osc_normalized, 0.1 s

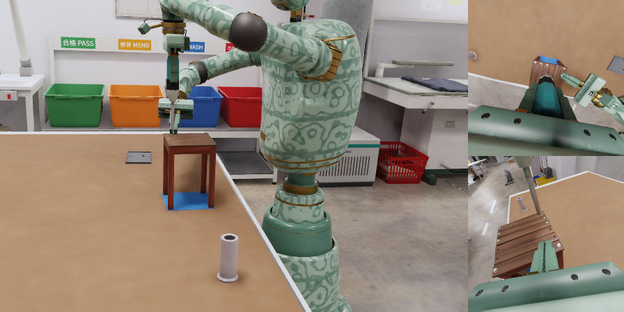R 467 91 214, 15 86 -49, 99 -17 1, 2. L 478 168 386, -1 1 -100, 2 -100 -1, 34. Base. Camera 620 1620 588, -21 -94 -28, -98 21 5

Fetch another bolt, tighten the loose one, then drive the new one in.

[0.000, 0.000, 0.000, 0.000, 0.000, 0.000, 0.99, 0.011, 0.002, 0.002, 0.000, 0.000, 0.000, 1.00, 0.000, 0.000, 0.000]
